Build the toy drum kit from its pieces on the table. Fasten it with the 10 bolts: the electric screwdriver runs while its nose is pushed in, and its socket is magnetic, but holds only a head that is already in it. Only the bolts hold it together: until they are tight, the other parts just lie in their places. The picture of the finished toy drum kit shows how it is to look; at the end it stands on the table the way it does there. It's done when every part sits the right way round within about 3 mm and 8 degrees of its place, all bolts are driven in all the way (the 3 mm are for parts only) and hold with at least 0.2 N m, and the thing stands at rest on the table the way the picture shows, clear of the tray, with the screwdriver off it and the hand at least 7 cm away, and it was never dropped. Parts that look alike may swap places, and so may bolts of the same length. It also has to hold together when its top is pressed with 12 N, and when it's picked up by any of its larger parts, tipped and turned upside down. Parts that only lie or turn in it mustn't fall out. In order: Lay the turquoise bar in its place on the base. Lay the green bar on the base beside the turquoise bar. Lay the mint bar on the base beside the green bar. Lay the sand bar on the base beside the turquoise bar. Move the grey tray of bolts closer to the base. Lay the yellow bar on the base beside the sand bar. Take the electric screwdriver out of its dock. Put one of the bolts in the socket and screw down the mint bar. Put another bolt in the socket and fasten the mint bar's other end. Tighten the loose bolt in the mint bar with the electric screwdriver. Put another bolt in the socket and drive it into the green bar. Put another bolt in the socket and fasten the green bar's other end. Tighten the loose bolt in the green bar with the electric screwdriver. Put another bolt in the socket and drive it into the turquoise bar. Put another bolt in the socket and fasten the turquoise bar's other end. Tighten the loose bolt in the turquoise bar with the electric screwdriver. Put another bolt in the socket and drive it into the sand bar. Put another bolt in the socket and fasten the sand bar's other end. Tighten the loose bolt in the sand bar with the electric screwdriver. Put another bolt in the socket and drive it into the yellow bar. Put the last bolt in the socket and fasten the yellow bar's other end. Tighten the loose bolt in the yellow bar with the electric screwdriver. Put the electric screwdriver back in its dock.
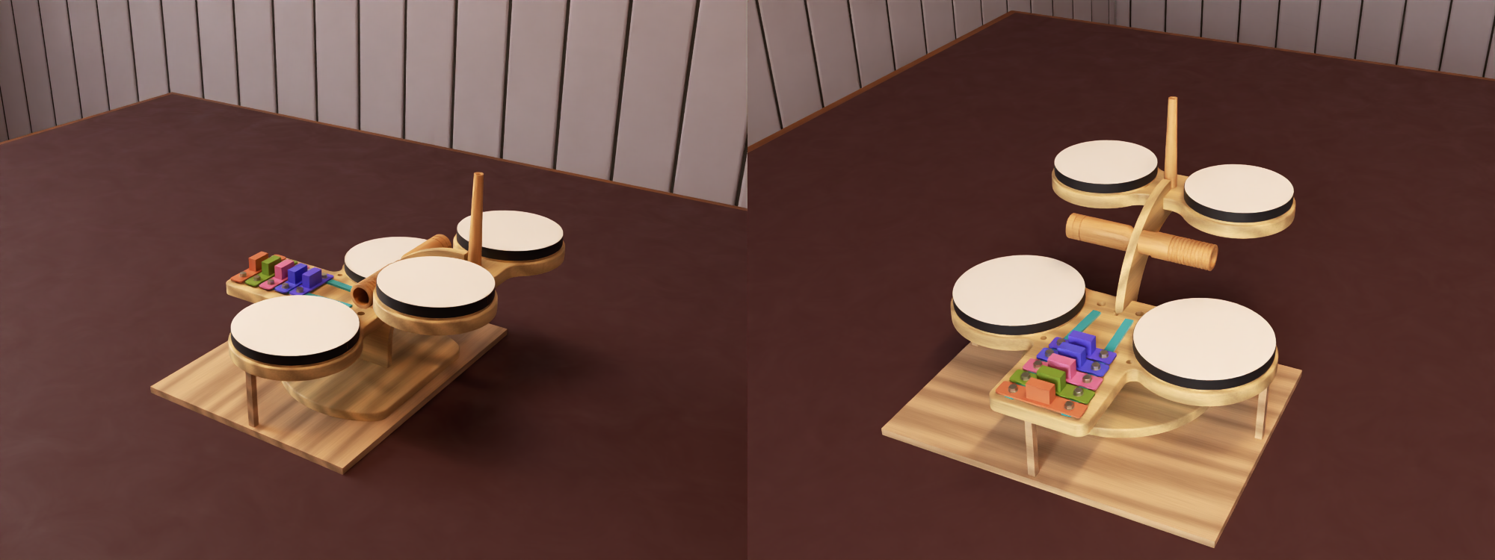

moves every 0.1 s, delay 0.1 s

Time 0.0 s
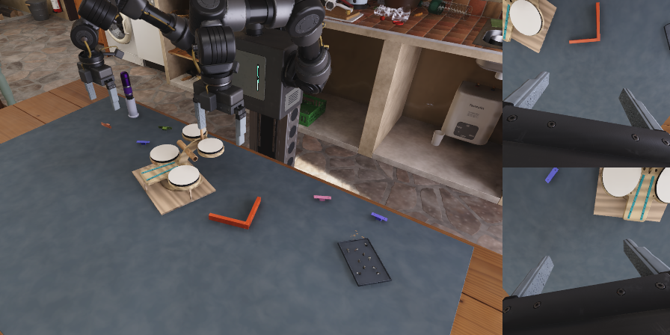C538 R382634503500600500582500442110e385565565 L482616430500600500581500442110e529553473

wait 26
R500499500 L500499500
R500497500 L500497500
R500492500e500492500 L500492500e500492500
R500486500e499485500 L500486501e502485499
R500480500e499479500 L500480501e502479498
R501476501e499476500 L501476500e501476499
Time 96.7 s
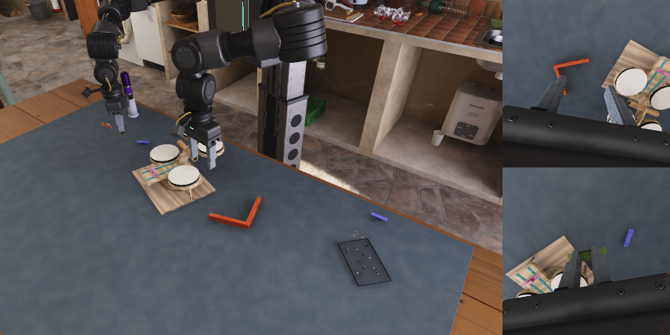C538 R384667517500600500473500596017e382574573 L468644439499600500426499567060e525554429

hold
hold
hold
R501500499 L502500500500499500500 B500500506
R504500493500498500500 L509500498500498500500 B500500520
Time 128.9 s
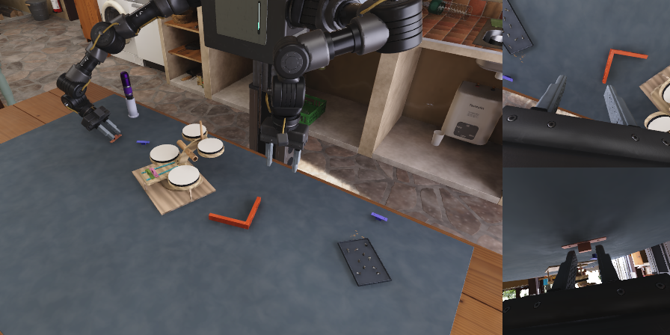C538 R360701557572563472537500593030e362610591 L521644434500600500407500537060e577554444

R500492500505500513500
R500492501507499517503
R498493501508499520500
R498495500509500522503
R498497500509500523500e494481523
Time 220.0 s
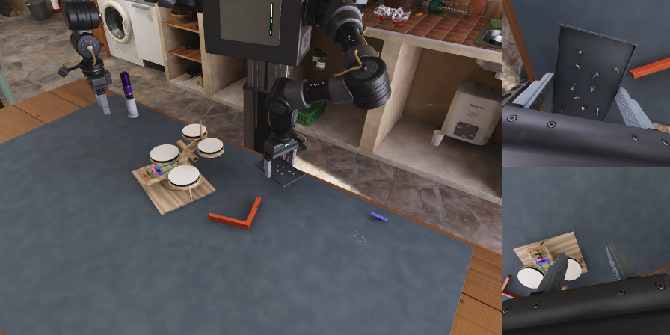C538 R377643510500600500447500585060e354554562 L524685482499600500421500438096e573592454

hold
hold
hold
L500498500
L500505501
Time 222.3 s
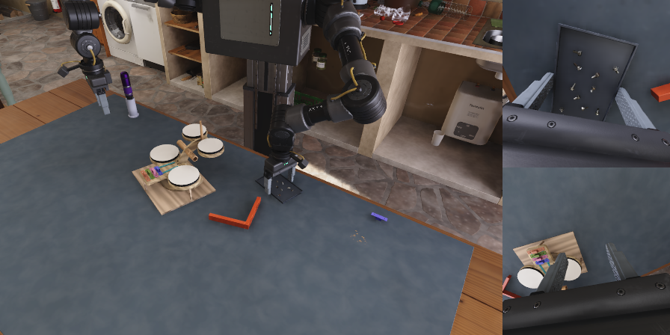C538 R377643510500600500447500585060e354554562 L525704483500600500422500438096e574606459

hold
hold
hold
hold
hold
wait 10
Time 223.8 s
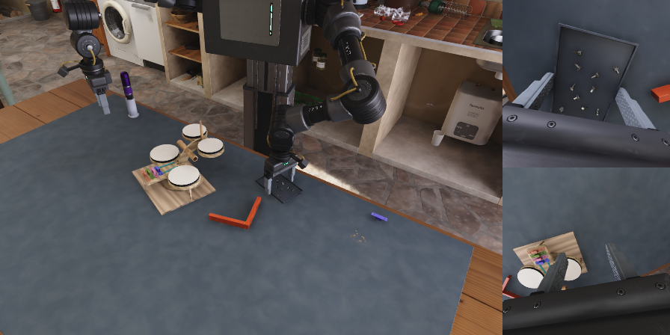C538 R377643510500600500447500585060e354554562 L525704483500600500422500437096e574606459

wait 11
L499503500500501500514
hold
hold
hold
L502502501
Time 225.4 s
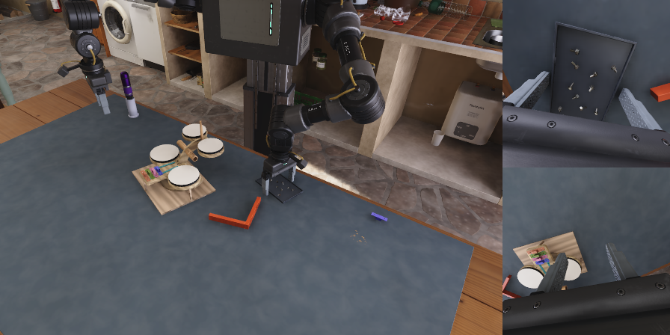C538 R377643510500600500447500585060e354554562 L525704483500600500422500438110e574606459

L502496501
L503488500500499500500
L509481496499493501500e512484496
L519480492498487502494
L532484486498479502500
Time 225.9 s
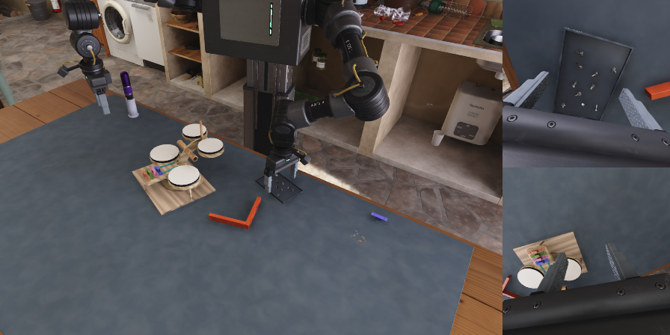C538 R377643510500600500447500585060e354554562 L529698481499600499427498431110e579601458

L541490481497472503489
L547492477497467504500
L549493476497466505496
L549492476497466505500
L549492477498466505496e559483529
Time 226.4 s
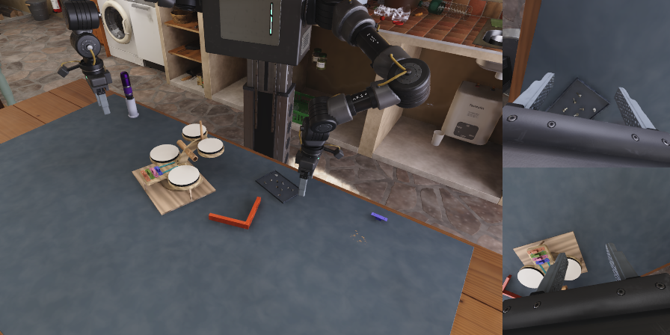C538 R377643510500600500447500585060e354554562 L551694470494600492474491404095e609595466

L549492477498467506500
L550493477498467507496
L550493478499467507500
L550491477499467508495
L548492477499467508500
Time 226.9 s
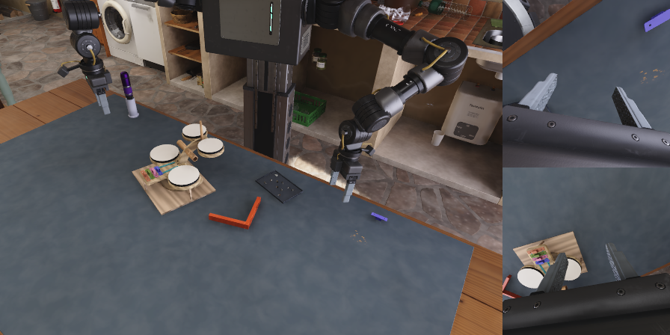C538 R377643510500600500447500585060e354554562 L576690459489598485533489406082e634587484

L548493477499467508496
L548493477500467509500
L547493478500469509500
L539497481500474507500
L528505487500482505500
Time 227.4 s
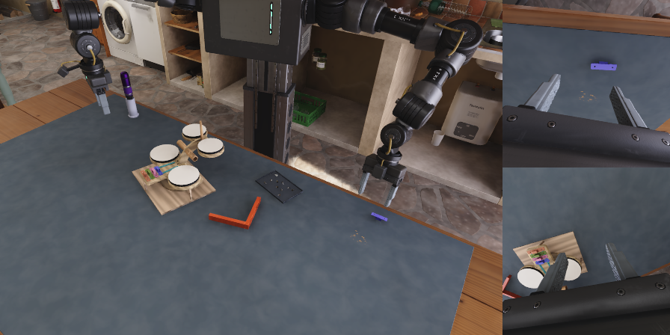C538 R377643510500600500447500585060e354554562 L600687448485597478578498437078e645581497

L515512493500491503500
L506515497500496501503
L501512500
hold
L500501501500500500495
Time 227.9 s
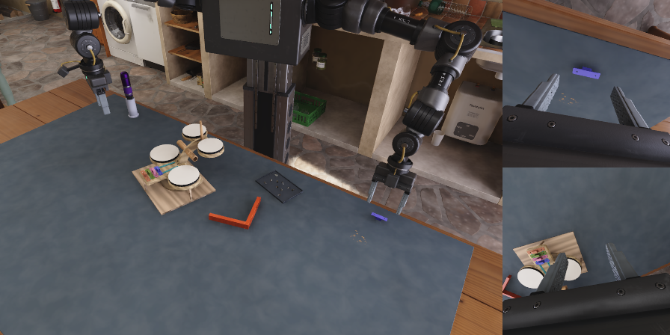C538 R377643510500600500447500585060e354554562 L604692446485596477583500444081e644583497

hold
hold
hold
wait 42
L500500500499500500503
L500503501496501502500
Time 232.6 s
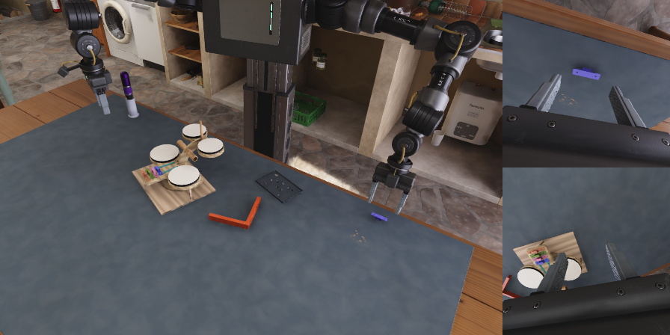C538 R377643510500600500447500585060e354554562 L604692446485596477583500444076e644583497

L500506502493501505494
L501509503490500507495
L501509503489500508500
L502510503488500508495
L502510501488500508495
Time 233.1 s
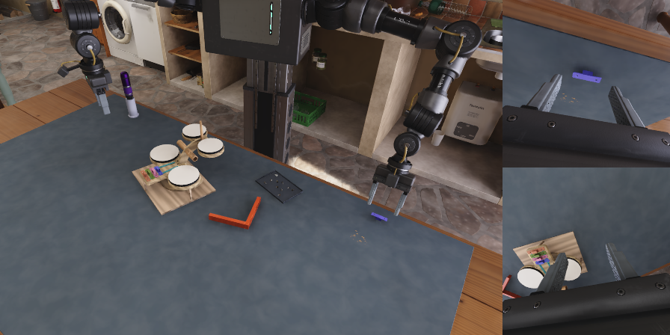C538 R377643510500600500447500585060e354554562 L604696447476590464583500444074e647584501

L501511501489500507500
L500510499492500506500
L498511497495500503495
L496511494e493510490
L496508495
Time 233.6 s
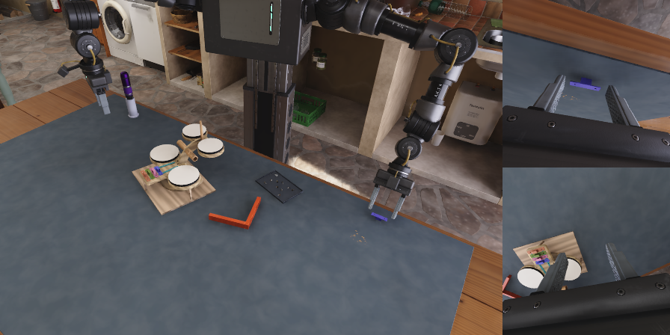C538 R377643510500600500447500585060e354554562 L604701446468582452583500444064e645589500

hold
L500500500500500500500
L500500501500500500495
hold
L500500500500500500495
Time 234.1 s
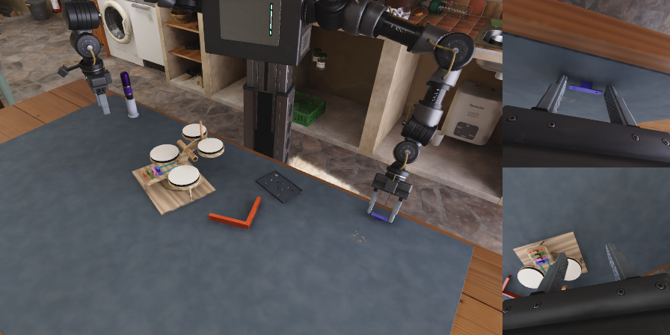C538 R377643510500600500447500585060e354554562 L603703445468582452583500444059e645589499

hold
L500500500500500500495
hold
L500499501500500500495
hold
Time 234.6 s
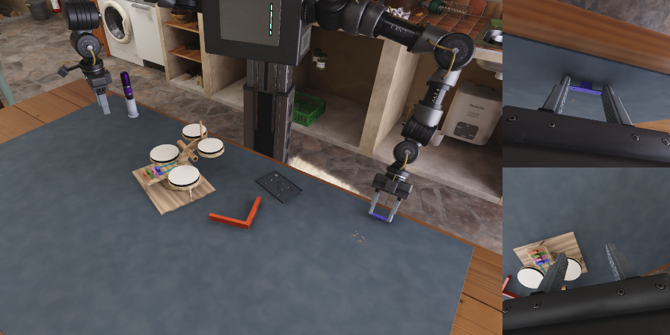C538 R377643510500600500447500585060e354554562 L603703445468582452583500444050e645589499

L500500500500500500495
hold
L500500500
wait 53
L500495500
L501486500
L498480498498504496500
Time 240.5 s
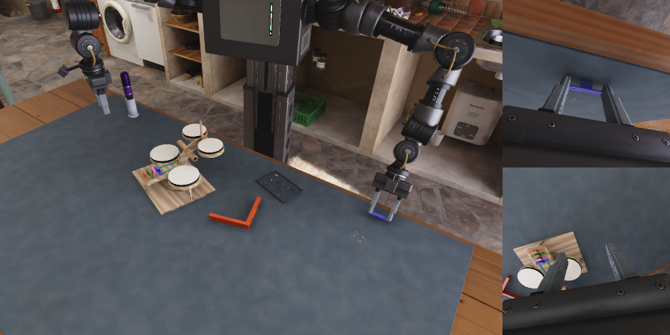C538 R377643510500600500447500585060e354554562 L603701445468582452583500444049e646588500

L491479495495510490500
L483484489492518482500
L477492484490524474500
L473497482489529469500
L472498482489530467500
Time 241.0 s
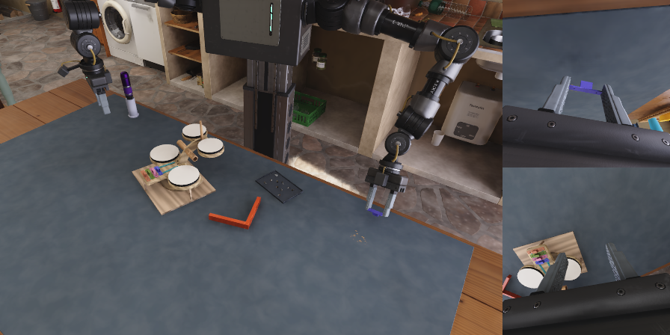C538 R377643510500600500447500585060e354554562 L596694441478583449560471426049e645586499

L472498484491530466500e477511470
L472499484493530466500
L471500484495530466500
L471502486496529465500
L470504487498529465500e453512459
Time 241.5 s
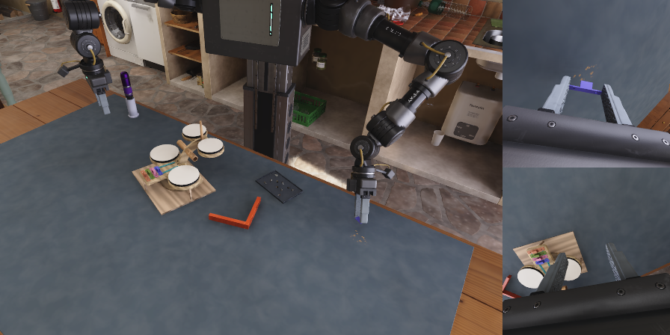C538 R377643510500600500447500585060e354554562 L580694432502583444482445419049e630593481

L470507488499529464500
L470507488501528464500
L469508490503527464500
L471507490504525466500
L475507492504521470500
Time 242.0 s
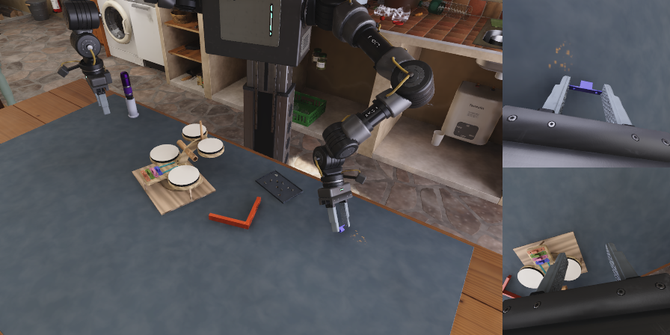C538 R377643510500600500447500585060e354554563 L565697426522576439421477443049e600600463

L482507494504515477500
L489508498503509486500
L496509500502504493500
L499510501e489504500
L500508500500500499514
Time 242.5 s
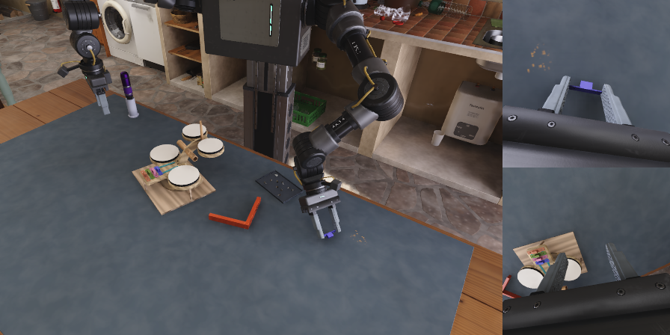C538 R377643510500600500447500585060e354554563 L560701424530573438410500456049e585605460

L500504500500500500513
hold
hold
hold
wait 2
L500500500
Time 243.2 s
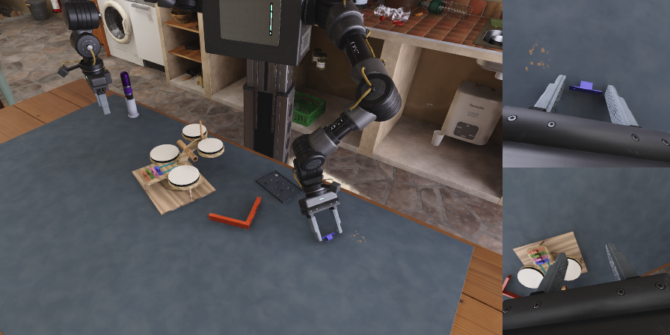C538 R377643510500600500447500585060e354554562 L560702424530573438410500456062e584605460

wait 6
L500499500
L500495500504500502500
L500490500508500504503
L500487500513500506500
L500488501517500508493
L500492502520500510500
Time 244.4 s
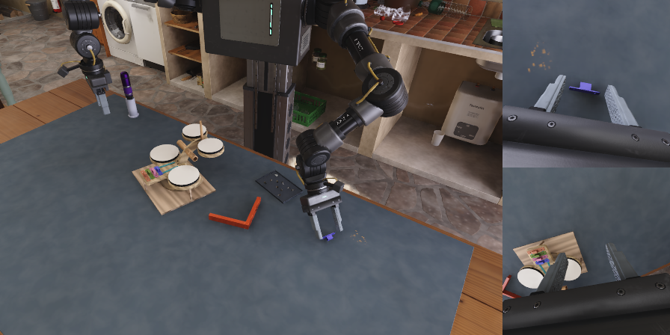C538 R377643510500600500447500585060e354554562 L560699424526580446410500456064e589600459

L500496502522500511485
L500498501522500511500
L499499501523500511495
L499499501522500511500
L499498501522500511497
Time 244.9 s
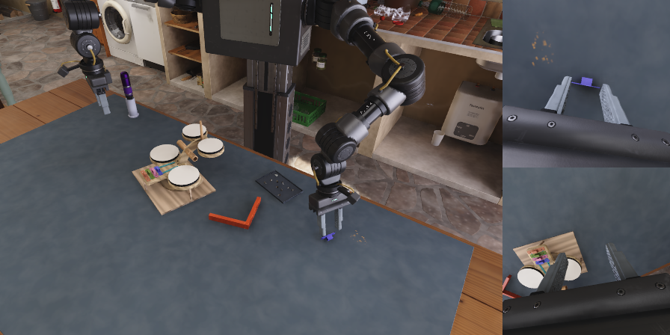C538 R377643510500600500447500585060e354554562 L560697425509598483410500456045e598592460

L500498501520500510500
L499498501517500509500
L499499500513500507500
L499499500509500504500
hold
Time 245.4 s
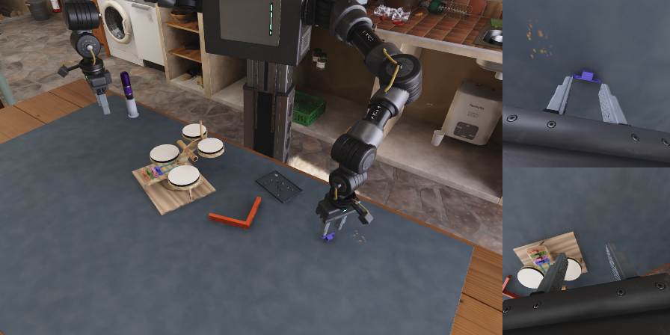C538 R377643510500600500447500585060e354554562 L559696425494599512410499457042e593593458

L500500501501500500503
L500500501500500500500
L501500500
L501500500500500500497
hold
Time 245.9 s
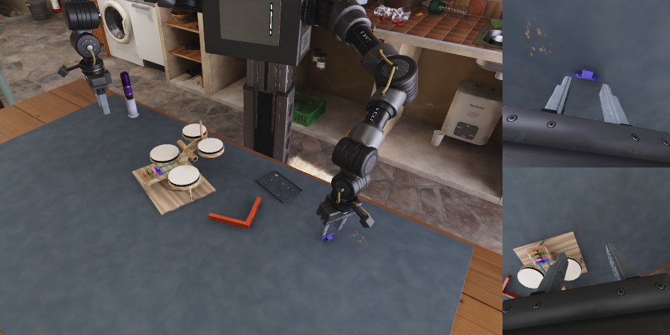C538 R377643510500600500447500585060e354554562 L559696425493599514410500457045e592593458

hold
hold
hold
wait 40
L500500500501500500503
L501503498503500501500
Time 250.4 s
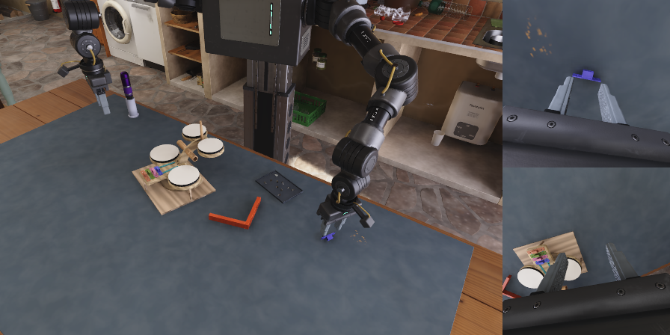C538 R377643510500600500447500585060e354554562 L559696425493599514410500457040e592593458

L502506495506500503495
L503508494508500504495
L504509493509499505495
L504512496509499504496
L502511496507499503500
